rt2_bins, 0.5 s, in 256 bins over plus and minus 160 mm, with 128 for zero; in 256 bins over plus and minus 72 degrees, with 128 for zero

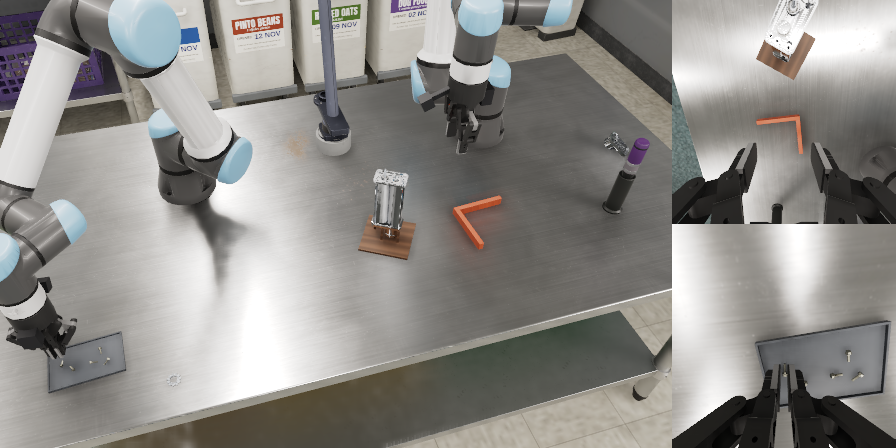R 526 -719 50, 0 0 -100, 10 100 0, 7. L 397 163 288, -1 -1 -100, -100 5 1, 54. Camera 1279 -347 1043, -67 19 -72, 27 96 -1

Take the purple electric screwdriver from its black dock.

0 128 128 128 128 128 128 230 137 215 127 128 128 168 94
